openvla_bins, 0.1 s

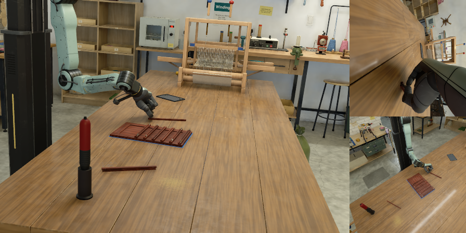R -104 1 1968, 56 80 23, 0 -28 96, 0, tips 22 46 128, 25 67 130, 8 53 82, -13 50 73. Base. Camera 566, 7 -96 -28

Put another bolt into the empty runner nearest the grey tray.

128 127 128 127 131 117 0 128 128 128 128 128 128 128 128 128 128 128 128 128 128 128
